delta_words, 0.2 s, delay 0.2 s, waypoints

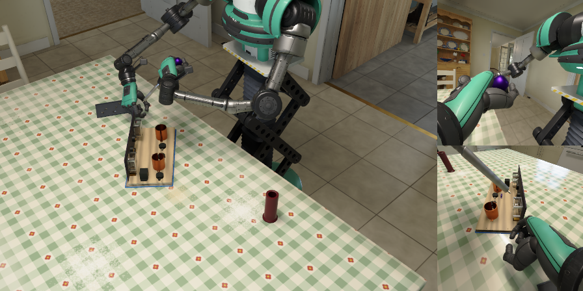R -289 1025 1446, 53 85 -5, -25 10 -96, 4, tips 17 33 106, 18 61 108, 7 43 74, -10 40 66, -21 39 59. L -132 822 1459, 45 47 76, 54 53 -65, 0, tips 36 -64 103, 20 -37 69, 6 -35 69, -9 -31 65, -22 -30 63. Base. Camera 1069, 0 63 77, 100 1 0

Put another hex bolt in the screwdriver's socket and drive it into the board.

R right 30 up 10 near 20 tipaway 8 cw 24 tipleft 13 open 1t500500500i500500501m499500500r500500500l500500500 L left 40 up 10 near 50 tipaway 12 ccw 18 tipright 18t499499499i501491486m500492488r498491487l499490486 B500500500
